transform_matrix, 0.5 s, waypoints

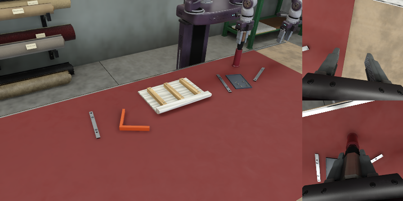R 360 -50 927, 0 1 -100, 1 100 1, 33. L 423 252 902, -14 0 -99, 0 100 0, 60. Base. Camera 1394 -1252 1543, -71 40 -58, 49 87 1
right matrix: -1.000 0.012 -0.003 0.360 0.012 1.000 0.008 -0.050 0.003 0.007 -1.000 0.927; gripper: 0.033
left matrix: -0.990 -0.003 -0.138 0.423 -0.003 1.000 -0.003 0.252 0.138 -0.003 -0.990 0.902; gripper: 0.060
base: 0.000 0.000 0.000

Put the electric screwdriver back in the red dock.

right matrix: -1.000 0.002 -0.003 0.361 0.002 1.000 0.009 -0.051 0.003 0.009 -1.000 0.928; gripper: 0.062
left matrix: -0.990 -0.003 -0.138 0.423 -0.003 1.000 -0.003 0.252 0.138 -0.002 -0.990 0.902
